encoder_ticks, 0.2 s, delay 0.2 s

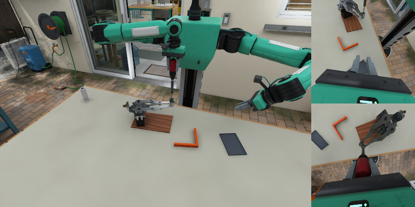R joints 102 24 -80 126 -73 95 -76, 374 -32 1113, 0 0 -100, -1 -100 0, 37. L joints 69 75 -69 107 -54 84 -81, 472 328 1016, -23 -63 -74, -94 35 0, 21. Torso joints 640. Base. Camera 1177 195 1510, -73 -31 -61, -37 93 -3
3212,2324,1136,3477,1222,3130,1179,37,2832,2897,1260,3261,1435,3009,1127,21,640,0,0,2048

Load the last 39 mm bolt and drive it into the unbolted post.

3210,2324,1134,3478,1220,3129,1179,0,2832,2897,1260,3261,1435,3008,1127,21,640,0,0,2048
